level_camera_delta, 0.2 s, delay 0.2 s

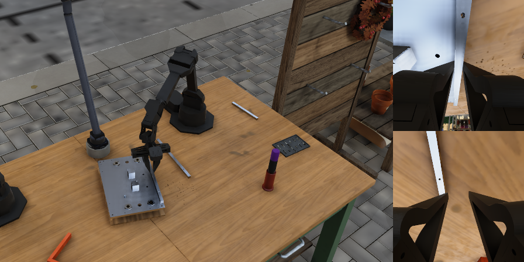R -695 1389 987, 0 100 -1, 12 1 99, 32. L -85 1368 1434, 8 97 -24, 95 -1 30, 11. Camera 2194, 4 63 78, 100 -7 0

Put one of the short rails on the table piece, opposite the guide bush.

R459506487500501500500 L499504499499500500490
